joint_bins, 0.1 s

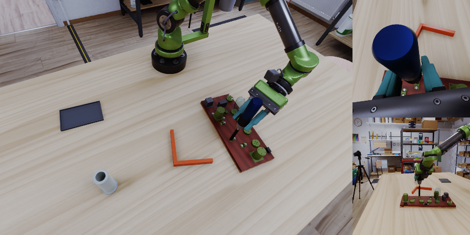R joints -29 41 -19 85 -63 82 -87, 487 -29 145, 8 -75 -65, -99 -11 0, 36. Camera 622 -380 588, -45 34 -83, 52 85 7

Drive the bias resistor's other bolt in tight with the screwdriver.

128 128 128 128 128 128 128 2
